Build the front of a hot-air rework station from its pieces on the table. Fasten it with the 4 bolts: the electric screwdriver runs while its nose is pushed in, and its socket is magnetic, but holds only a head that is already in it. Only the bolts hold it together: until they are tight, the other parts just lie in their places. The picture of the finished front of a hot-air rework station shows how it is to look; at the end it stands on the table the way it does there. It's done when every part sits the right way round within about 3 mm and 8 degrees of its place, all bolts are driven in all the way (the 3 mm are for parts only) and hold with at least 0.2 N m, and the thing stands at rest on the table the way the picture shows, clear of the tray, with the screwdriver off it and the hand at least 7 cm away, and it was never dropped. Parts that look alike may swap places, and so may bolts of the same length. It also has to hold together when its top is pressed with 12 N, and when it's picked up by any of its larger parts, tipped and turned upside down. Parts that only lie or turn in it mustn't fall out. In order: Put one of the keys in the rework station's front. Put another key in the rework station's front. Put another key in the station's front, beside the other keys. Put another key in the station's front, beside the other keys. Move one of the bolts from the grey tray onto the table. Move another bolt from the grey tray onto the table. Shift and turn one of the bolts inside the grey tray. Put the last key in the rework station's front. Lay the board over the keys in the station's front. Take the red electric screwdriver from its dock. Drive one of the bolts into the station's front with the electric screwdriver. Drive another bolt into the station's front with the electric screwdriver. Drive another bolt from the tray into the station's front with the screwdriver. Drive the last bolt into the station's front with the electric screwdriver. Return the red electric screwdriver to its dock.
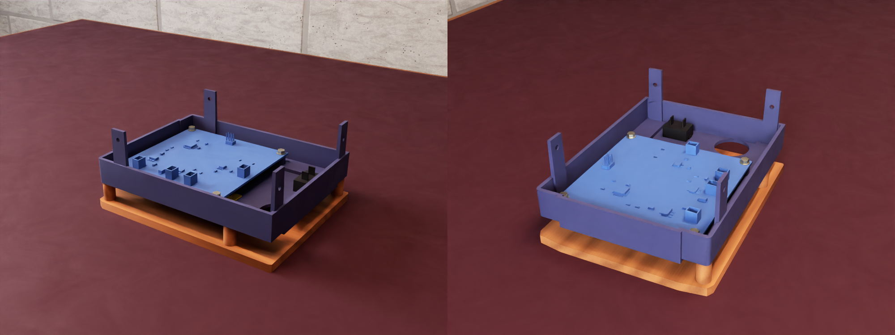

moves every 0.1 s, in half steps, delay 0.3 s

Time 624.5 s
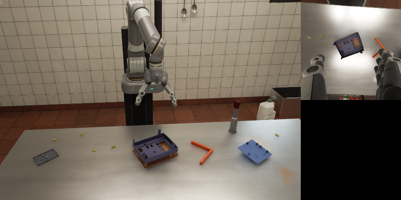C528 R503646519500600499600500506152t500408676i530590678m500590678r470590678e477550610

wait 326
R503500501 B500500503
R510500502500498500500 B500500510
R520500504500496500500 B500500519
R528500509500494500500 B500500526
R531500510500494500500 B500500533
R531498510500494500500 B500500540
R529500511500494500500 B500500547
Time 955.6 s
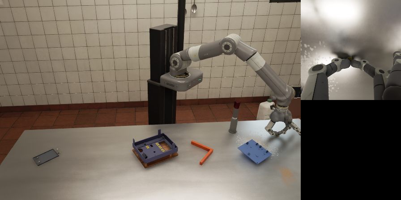C528 R684721548509600500600491505000t500487658i530619662m500509660r470621660e612597597

hold
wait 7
R500496500
R500492500
R500486500
R497480499
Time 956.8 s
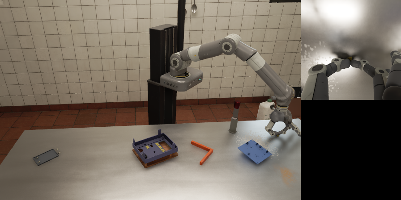C528 R684721548509600500600491505000t500487658i530616664m500509660r470616664e612597597

R488468497500506500500
R476456496500512500500
R459442492498520501500
R442434489498526501500
R435428488498530501500
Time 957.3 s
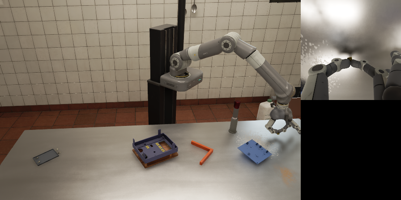C528 R682715547509600499600491502000t500487658i530616664m500509660r470616664e609591598

R433424489499530503500
R434424491499530503500
R432424492499530503500
R430426492499532503500
R433428493499532503500
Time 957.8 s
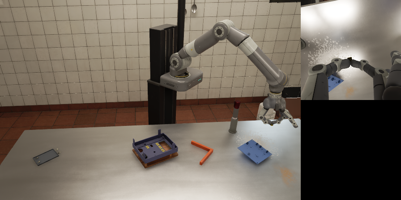C528 R666695544508600495597491476000t500487658i530616664m500509660r470616664e597573606

R430430492499532503500
R424434489499534503500
R415450486499538503500
R407470485498542501500
R402484483496544502500
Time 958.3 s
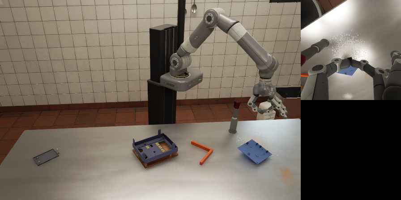C528 R646675542505599491585491448000t500487658i530616664m500509660r470616664e585560617

R400492480497546503500
R402504483499546503500m500498500
R403518485499544503500
R403522485497544503500m500498499
R405522484496544502500i500500501
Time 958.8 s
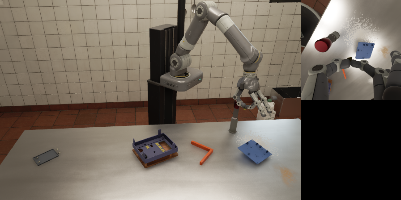C528 R619669538500599487556489418000t500487658i530616664m500509660r470616664e576554623

R406522486496544502500
R404524487496544502500
R403522485496544502500i500502498
R402520483496544502500
R402522483497544503500
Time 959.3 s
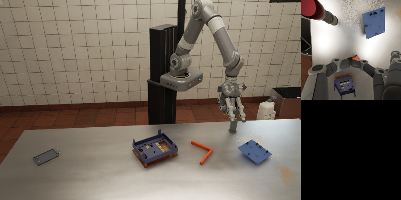C528 R592675534493599486516488402000t500487658i530617664m500509661r470616664e572553622

R402522483497544503500
R403522485496542502500
R403522485496542502500i500505496
R406524486496544502500
R409524484496544502500
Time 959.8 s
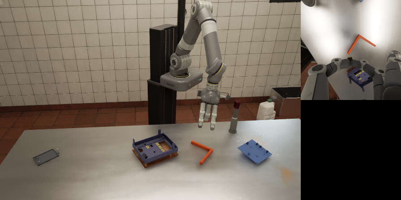C528 R564682529486598488474485405000t500487658i530614666m500509660r470616664e570555616

R407522484496544502500
R406522482496544502500
R404524483496544502500
R404524483496544502500
R403524485496544502500
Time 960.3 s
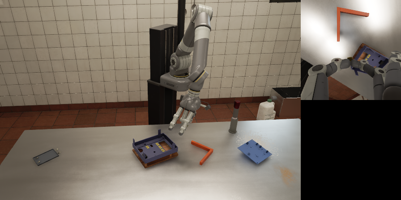C528 R537688525481598492437482425000t500487658i530617664m500509660r470616664e569561605

R402522488495544503500
R404522487495542503500
R407522485496540502500
R423524487496534502500
R447528491496524502500
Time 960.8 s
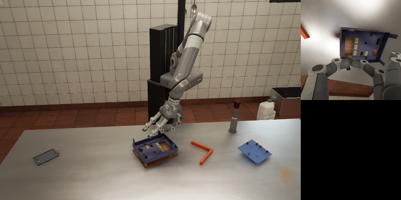C528 R510695522478598498411479459000t500487658i530617664m500508660r470616664e564570591

R474526496498512501500
R493524499
R500514500
hold
hold
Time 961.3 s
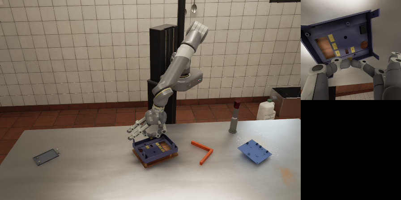C528 R495702519478598502404479481000t500487658i530617664m500508660r470616664e559578582

R500500500
hold
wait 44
R502512499499500498500
R504530498498498496500
R504538498500496496500
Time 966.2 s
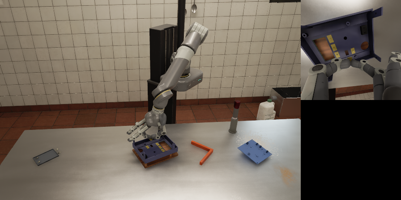C528 R495703519478597502404478481000t500487658i530617664m500508660r470616664e559579582

R504532498500496496500
R502518499498496496500
hold
hold
hold
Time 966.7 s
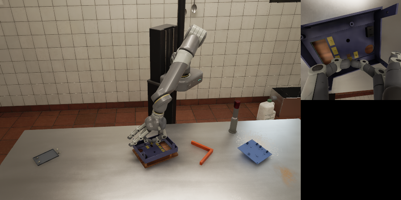C528 R496711519481598501404482479000t500487658i530617664m500508660r470616664e556582579

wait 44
R500502500501500502500
R500504500503500501500
R502506499503498501500
R499506498503498503500
R500506500
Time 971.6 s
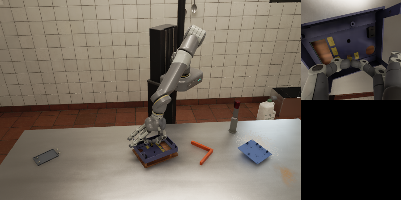C528 R496712519481598501404481478000t500487658i530617664m500508660r470616664e556582579

R500508500
R500508500
hold
R502502499
R502502499
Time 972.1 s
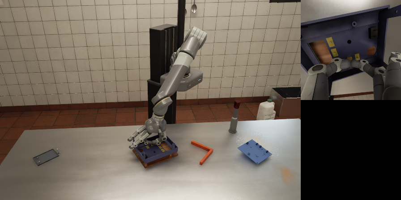C528 R495714519480598503405481477000t500487658i530617664m500508660r470616664e557584578

R504502498
R504500498
R504500498
R504500498
R502502499499500498500
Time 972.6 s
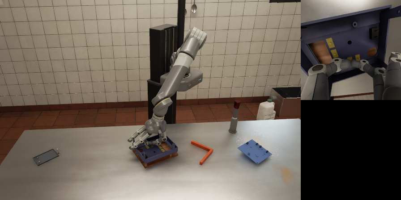C528 R496714518480598503405481477000t500487658i530617664m500509660r470616664e557584577

R502502499498500496500
R500502500496500495500
R499502503495500494500
R497504503496500491500
R497504503495500489500
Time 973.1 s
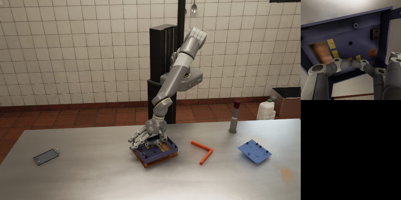C528 R497714518481598502404482477000t500487658i530617664m500509661r470616664e556583578

R497502503496500491500
R497502503497500495500
R498502501498500496500
hold
hold
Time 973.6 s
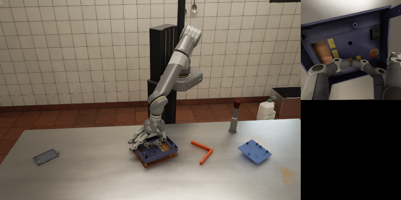C528 R496715518489599497403489477000t500488657i530617664m500509661r470616664e549581579

hold
hold
Ri500501499m500499500
R499500503t500499500i500501500m500501500
Rt500498500m500502500
Rt500497500i500501499m500503500
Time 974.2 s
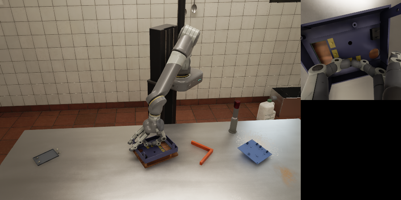C528 R496715518490600497403490478000t500488657i530617664m500509661r470616664e548581579

Ri500500501m500502500
Rt500497500i500501500m500502500
Rt500496501m500502500
R502498499m500502500
R501496497t500496501m500502500
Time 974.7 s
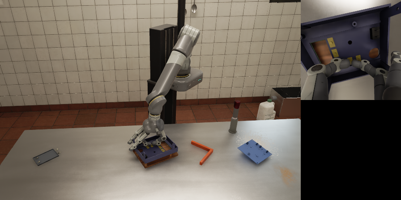C528 R496715519490599497403490478003t500486657i530618663m500512661r470616664e548581579

R499494498t500497500m500503500r500501500
R500492500t500500499i500504497r500504497
R500492500t500501500i500505496r500506495
Ri500505495m500500499r500505496
R500498500i500504497r500503497
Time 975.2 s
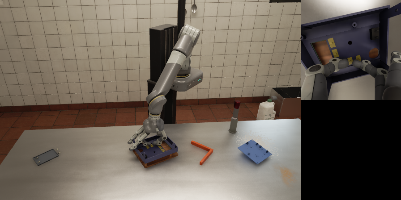C528 R496714518490599497403490478011t500481658i530618663m500515661r470618663e549580580

Ri500503497r500505496
Rr500504497
Ri500502498
hold
hold
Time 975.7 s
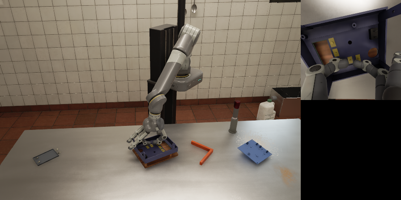C528 R496713518490599497403490477010t500482658i530623658m500515660r470623659e549580580

Rr500502498
Rr500502498
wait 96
R500486500
R502470499
R504456500
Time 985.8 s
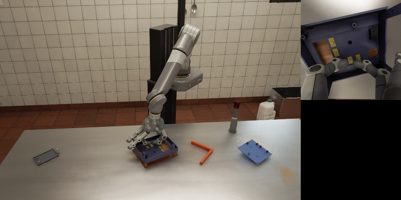C528 R496713518490599497403490478010t500482658i530624657m500515660r470623659e549580580

R507446501
R511446499r500503497
R515452500
R517464499
R513476499
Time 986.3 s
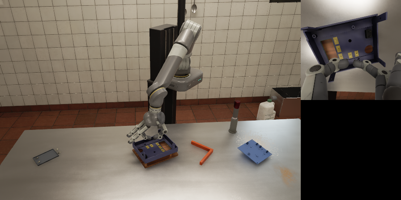C528 R497701518490599496403490478010t500482658i530624657m500515660r470623659e551574585

R506488499
hold
hold
hold
hold
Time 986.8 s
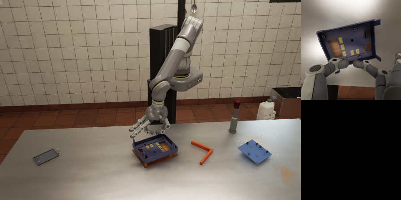C528 R500695518490599497403490478010t500482658i530624657m500515660r470622659e553571588

Rt500496504i500498502m500504504r500501499
Rt500479516i500490508m500521515r500493505
Rt500454522i500478516m500548521r500480514
Rt500437514i500473517m500564513r500479513
Rt500447503i500476513m500547503r500480510
Rt500466496
Rt500484496m500512497
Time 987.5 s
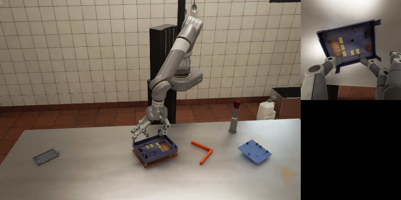C528 R500695518490599497403490477096t500442680i530605671m500562682r470601675e553571588

hold
hold
hold
hold
hold
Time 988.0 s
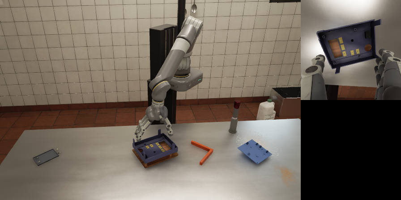C528 R500695518490599497403490477152t500408676i530591678m500590678r470591678e553571588

Rt500501500i500498500m500499500r500499500
R513498499500504500500t500503501r500498500
R531496497500508500500t500506502i500497501m500497501r500497501
R557494494501514502500t500511504i500494502m500494502r500494502
R577490491501520502500t500517505i500491503m500490503r500491503
R592490489501522502500t500523506i500488504m500488504r500488504
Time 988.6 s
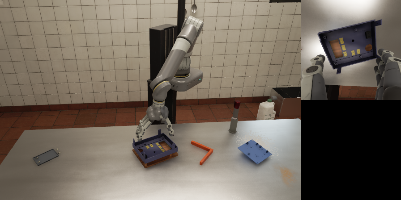C528 R503695518490599497402490481152t500410677i530589678m500589678r470589679e555571589

R598488488503524501500t500526504i500487503m500486503r500486503
R601486489503526501500t500517502i500492502m500491502r500491502
R601486489501526502500t500515501i500492501m500492501r500492501
R601492489501524502500t500506498i500496499m500496499r500496499
R599498490503524501500t500510497i500493499m500494499r500494499
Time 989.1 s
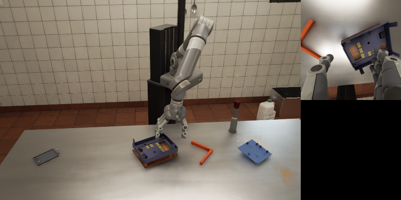C528 R528692515489599501401489503110t500439684i530573683m500572683r470572683e571572591

R598504488503526501500t500505496i500495498m500496498r500496498
R601510489501526502500t500506496i500494498m500494498r500494498
R603510490500524500500t500475495i500509496m500509496r500508496
R601508489500524500500t500477496i500508497m500508497r500507497
R598508488501526502500
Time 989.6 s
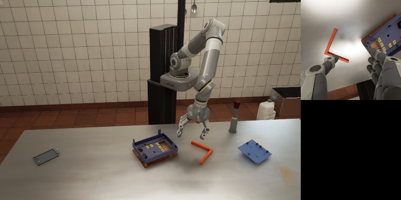C528 R556691512487599504405487527090t500450680i530563681m500563681r470564681e587577593

R600510487501526502500t500495498i500499499m500499499r500499499
R601510489500524500500
R602510493500524500500t500503500i500499500m500499500r500500499
R601508491500526500500t500503500r500501500
R601510489500526500500t500508500i500497500m500497500r500498500
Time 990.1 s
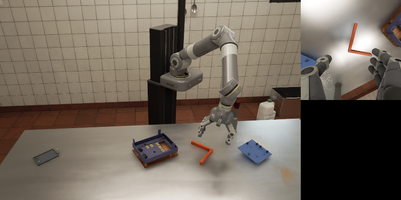C528 R585694508487599508415485550116t500430676i530569678m500569678r470569678e600587594

R598510488502524499500t500516500i500492501m500492501r500493501
R596510489502524499500t500526499i500487501m500487501r500487501
R593510488500524500500t500528498i500485501m500485501r500485501
R592512489500524500500t500517498r500489500
R579514490500520500500t500479500i500507499m500507499r500507499
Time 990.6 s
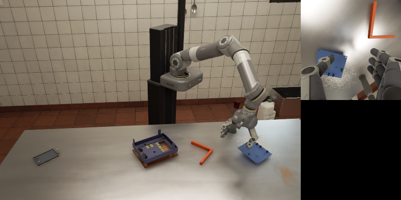C528 R613696506489599512430484570093t500446676i530562679m500562679r470562679e609601591

R562520491500516500500
R536522497499510498500
R512524501
R499516503
R498508501
